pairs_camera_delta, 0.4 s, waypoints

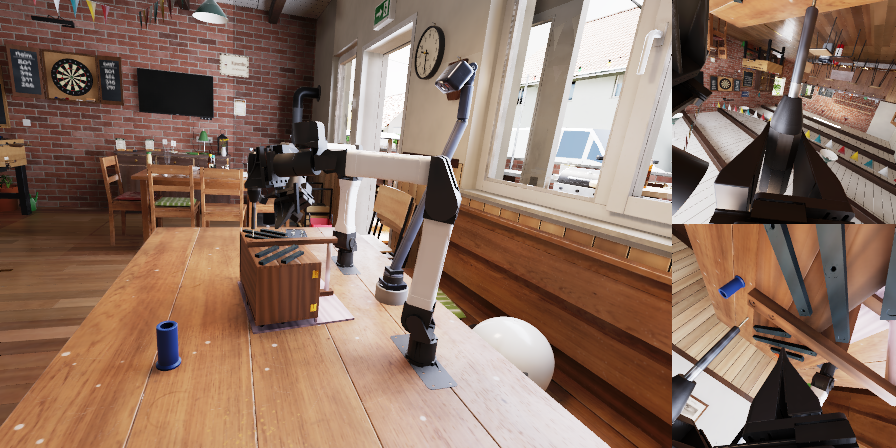R -164 3 981, -5 88 -47, 45 44 78, 0. L -215 -101 910, -90 -1 44, -43 18 -88, 34. Camera 483, 7 -97 -24

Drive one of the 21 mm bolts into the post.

R: position x=-5 y=+16 z=-1 rotation rx=+0.6 ry=-7.8 rz=+6.2 | L: position x=-4 y=+5 z=+7 rotation rx=+0.9 ry=-0.1 rz=+1.1 grip=-11
